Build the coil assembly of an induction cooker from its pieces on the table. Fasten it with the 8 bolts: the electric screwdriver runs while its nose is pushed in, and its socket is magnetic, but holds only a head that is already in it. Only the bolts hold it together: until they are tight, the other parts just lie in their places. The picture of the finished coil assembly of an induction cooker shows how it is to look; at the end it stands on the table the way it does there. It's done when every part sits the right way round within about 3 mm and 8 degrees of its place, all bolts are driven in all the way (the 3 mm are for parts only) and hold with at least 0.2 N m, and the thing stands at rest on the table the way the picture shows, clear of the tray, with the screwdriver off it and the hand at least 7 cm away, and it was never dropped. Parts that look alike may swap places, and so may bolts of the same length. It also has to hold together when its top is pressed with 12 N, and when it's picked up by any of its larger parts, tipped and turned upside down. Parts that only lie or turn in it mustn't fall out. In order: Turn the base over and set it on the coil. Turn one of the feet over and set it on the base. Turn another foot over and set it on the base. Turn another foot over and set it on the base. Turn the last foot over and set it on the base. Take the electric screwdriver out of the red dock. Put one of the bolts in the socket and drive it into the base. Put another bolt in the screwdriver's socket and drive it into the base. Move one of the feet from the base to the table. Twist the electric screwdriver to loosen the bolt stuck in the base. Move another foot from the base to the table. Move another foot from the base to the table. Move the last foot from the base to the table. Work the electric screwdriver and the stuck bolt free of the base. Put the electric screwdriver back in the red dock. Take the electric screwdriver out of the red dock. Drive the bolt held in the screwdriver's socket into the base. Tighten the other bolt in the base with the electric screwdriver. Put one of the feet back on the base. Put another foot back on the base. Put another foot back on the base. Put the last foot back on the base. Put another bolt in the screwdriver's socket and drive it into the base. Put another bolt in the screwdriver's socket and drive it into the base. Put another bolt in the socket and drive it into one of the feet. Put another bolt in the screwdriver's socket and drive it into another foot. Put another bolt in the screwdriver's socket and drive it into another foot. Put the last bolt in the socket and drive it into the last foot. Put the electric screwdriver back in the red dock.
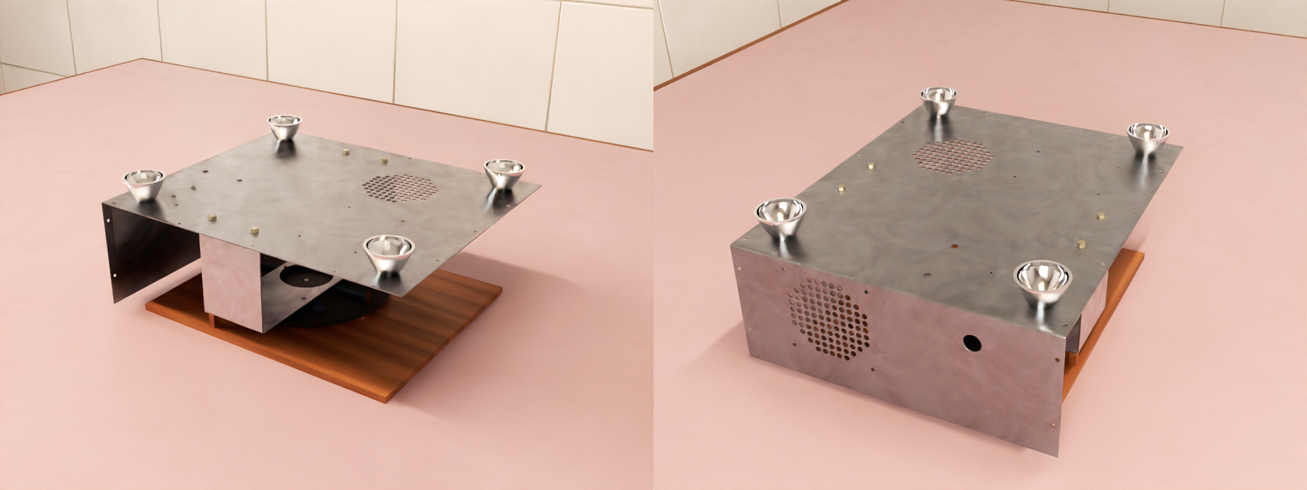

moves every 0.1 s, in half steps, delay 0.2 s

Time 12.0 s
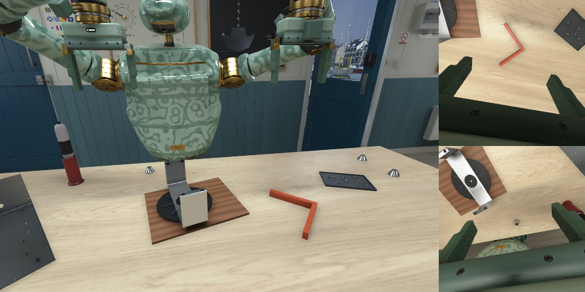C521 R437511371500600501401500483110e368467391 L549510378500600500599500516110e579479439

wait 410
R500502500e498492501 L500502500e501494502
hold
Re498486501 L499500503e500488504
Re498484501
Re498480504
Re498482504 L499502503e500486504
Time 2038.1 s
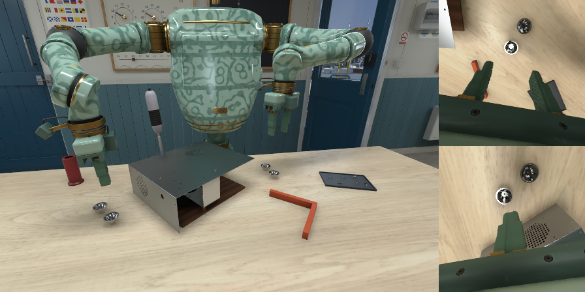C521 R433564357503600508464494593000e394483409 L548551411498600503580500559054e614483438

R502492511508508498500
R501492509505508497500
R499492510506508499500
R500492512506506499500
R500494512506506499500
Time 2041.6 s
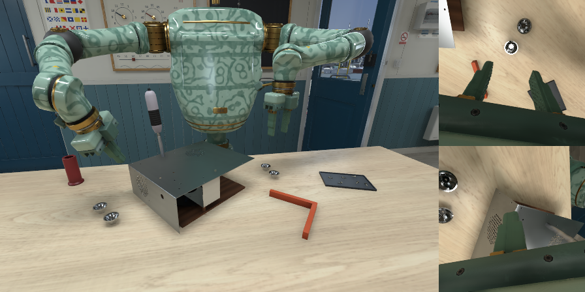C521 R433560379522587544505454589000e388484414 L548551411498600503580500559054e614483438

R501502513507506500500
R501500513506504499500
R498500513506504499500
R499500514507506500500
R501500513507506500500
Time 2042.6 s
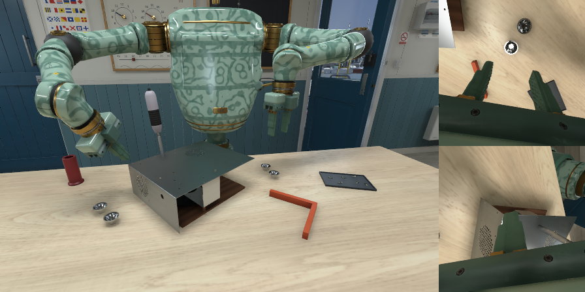C521 R433561386526582552514444581000e387485415 L548551411498600503580500559054e614483438

R501502513507506500500
R500502512507506500500
R500504512507506500500
R502506511507504500500
R502506511508504502500
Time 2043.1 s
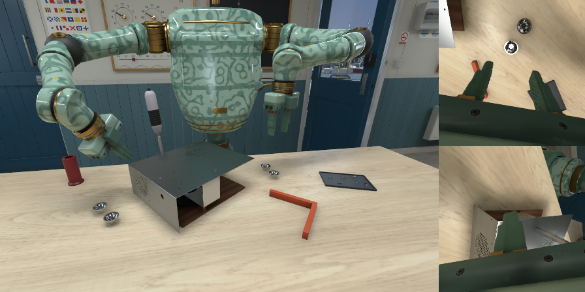C521 R433562389529578556519438576000e387487416 L548551411498600503580500559054e614483438

R501506509508506502500
R499506510507506500500
R500504512507504500500
R500504512507506500500
R501506509507506500500
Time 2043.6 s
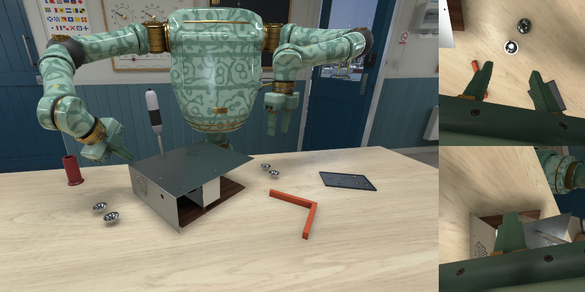C521 R434564392531573561524432570000e387489416 L548551411498600503580500559054e614483438

R501508509508504502500
R501508509507504503500
R501506509505506501500
R499506510507506500500
R499508510508504502500
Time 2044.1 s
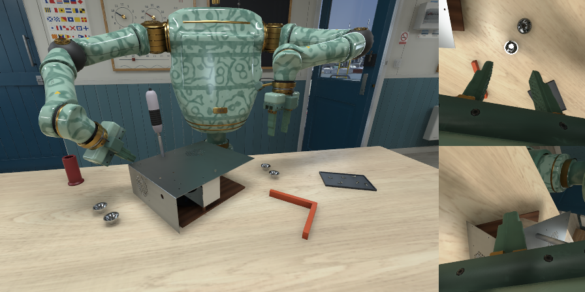C521 R434566394533570563528429564000e388490416 L548551411498600503580500559054e614483438

R501508509508504502500
R501506506507504500500
R500508507507504500500
R499508510507504503500
R501508509507504503500
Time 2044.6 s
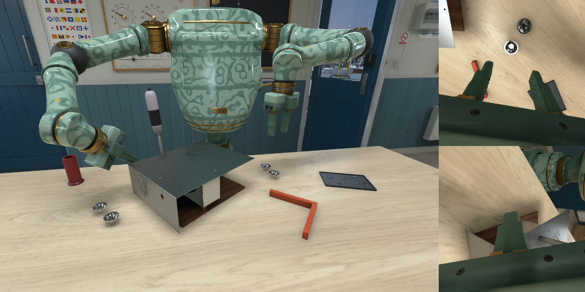C521 R434568396535565568532424557000e390493415 L548551411498600503580500559054e614483438

R502508508505504501500
R502508508505504501500
R501506506505504501500
R500506507507502500500
R501508509507502500500
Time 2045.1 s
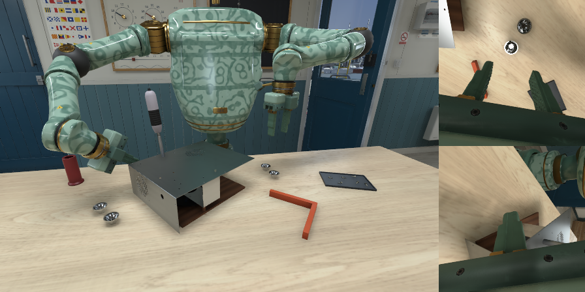C521 R434570398536562570535421551000e391495415 L548551411498600503580500559054e614483438

R502508508505504501500
R501506506504504502500
R502506508504502502500
R503508510
R504508507503502501500
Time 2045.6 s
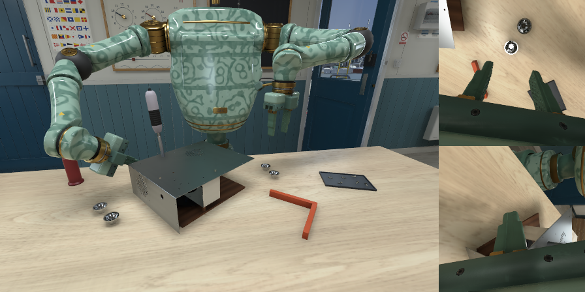C521 R434572400537559572537420546000e392497415 L548551411498600503580500559054e614483438

R504506507
R503506510503502501500
R503506510
R505506509502500499500
R505506509502500499500
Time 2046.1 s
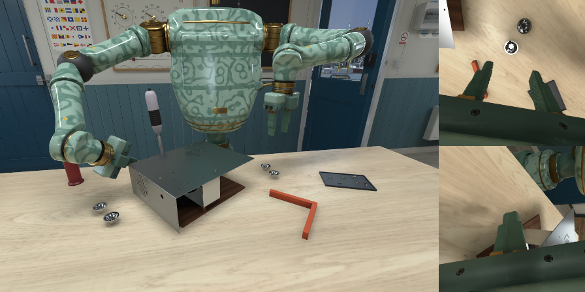C521 R435575402538557573538419544000e393498415 L548551411498600503580500559054e614483438

R502506508
R502506508
R505506509
R505506509
R504504507
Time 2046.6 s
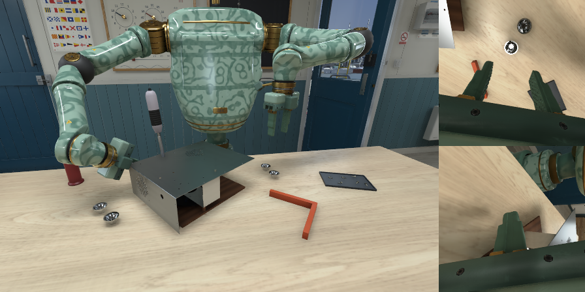C521 R437576404538556573538418543000e393500416 L548551411498600503580500559054e614483438

hold
hold
hold
hold
hold
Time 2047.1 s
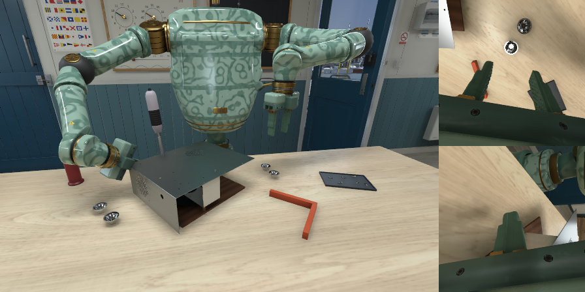C521 R437577405538556573538418543000e393500416 L548551411498600503580500559054e614483438

hold
hold
hold
hold
hold
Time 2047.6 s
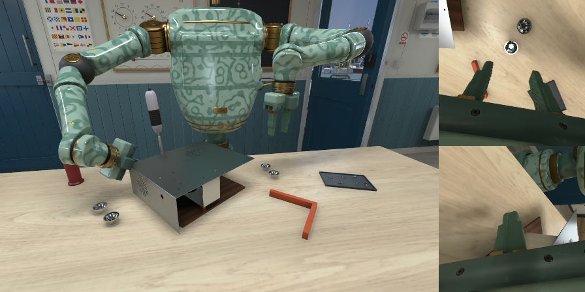C521 R437577405538556573538418543000e393500416 L548551411498600503580500559054e614483438

hold
hold
hold
hold
hold
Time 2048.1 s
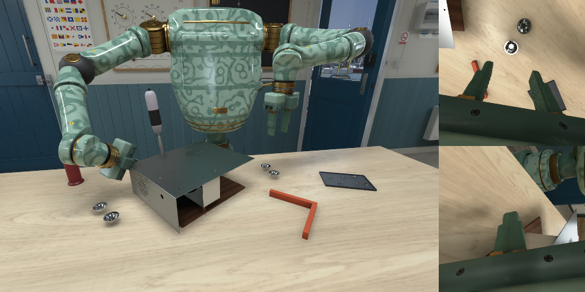C521 R437577405538556573538418543000e393500416 L548551411498600503580500559054e614483438

hold
hold
hold
hold
hold
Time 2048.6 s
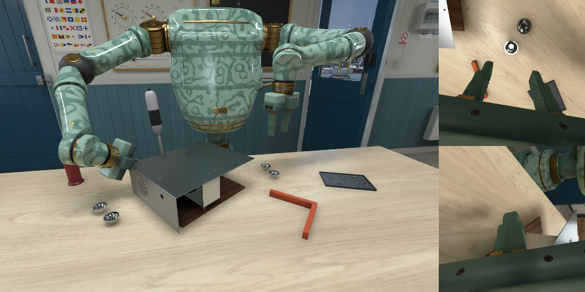C521 R437577405538556573538418543000e393500416 L548551411498600503580500559054e614483438

hold
hold
hold
hold
hold
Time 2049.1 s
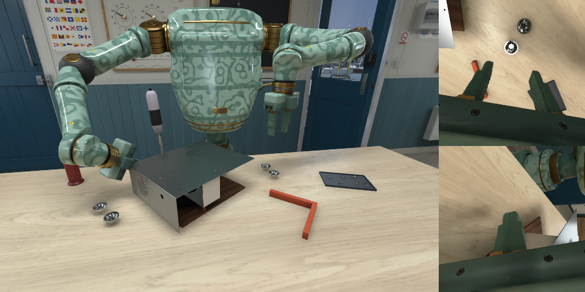C521 R437577405538556573538418543000e393500416 L548551411498600503580500559054e614483438

hold
hold
hold
hold
hold
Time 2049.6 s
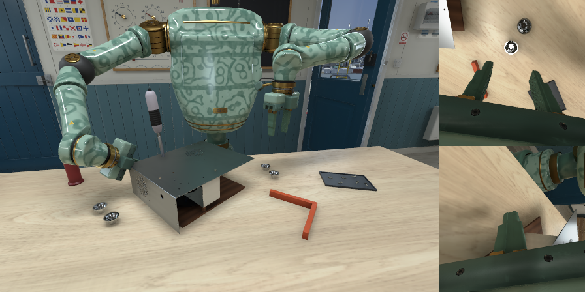C521 R437577405538556573538418543000e393500416 L548551411498600503580500559054e614483438

hold
hold
hold
hold
hold
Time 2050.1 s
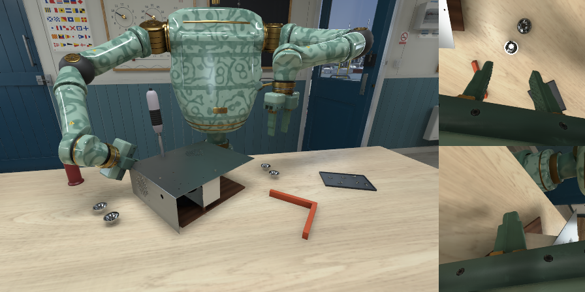C521 R437577405538556573538418543000e393500416 L548551411498600503580500559054e614483438

hold
hold
hold
R500502500
R500504500
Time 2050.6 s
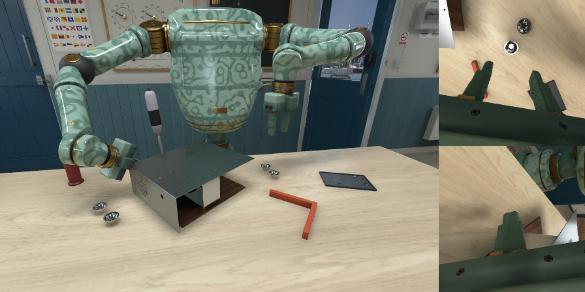C521 R437577405538556573538418543000e393500416 L548551411498600503580500559054e614483438

hold
hold
hold
hold
hold
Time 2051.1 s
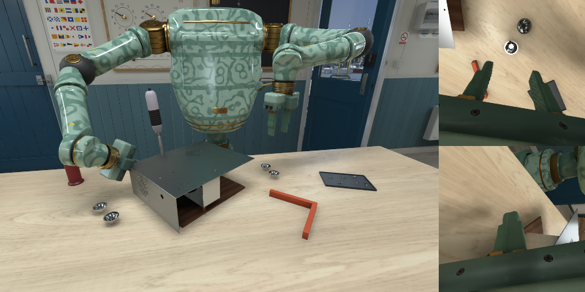C521 R437578405538556573538418543000e393501416 L548551411498600503580500559054e614483438

hold
hold
hold
hold
hold
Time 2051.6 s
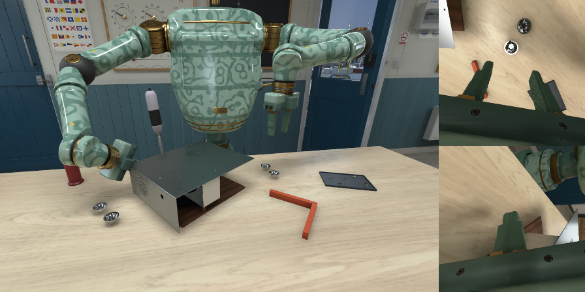C521 R437578405538556573538418543000e393501416 L548551411498600503580500559054e614483438

hold
hold
hold
hold
hold
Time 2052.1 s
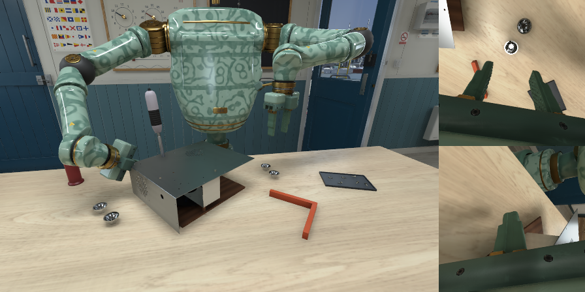C521 R437578405538556573538418543000e393501416 L548551411498600503580500559054e614483438

hold
hold
hold
R500502500
R499504503
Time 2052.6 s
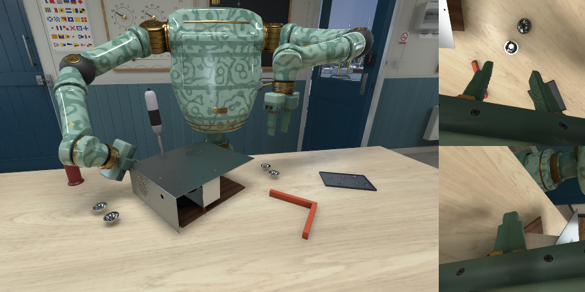C521 R437578405538556573538418543000e393501416 L548551411498600503580500559054e614483438

hold
R500500500
hold
hold
hold
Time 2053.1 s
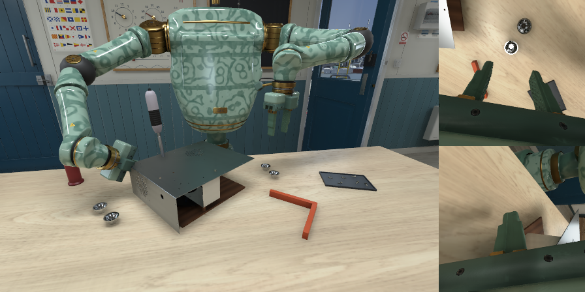C521 R437578405538556573538418543000e393501416 L548551411498600503580500559054e614483438

hold
hold
hold
hold
hold
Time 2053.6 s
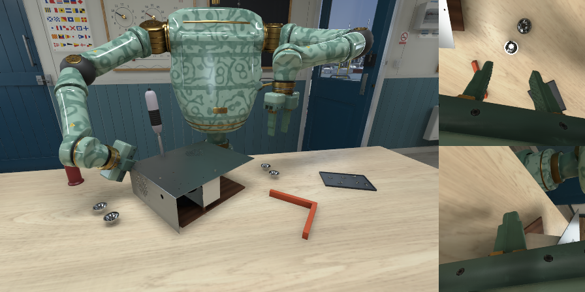C521 R437578405538556573538418543000e393501416 L548551411498600503580500559054e614483438

hold
hold
hold
hold
hold
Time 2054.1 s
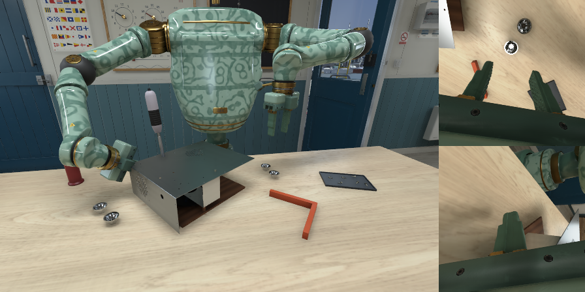C521 R437578405538556573538418543000e393501416 L548551411498600503580500559054e614483438

hold
hold
hold
hold
hold
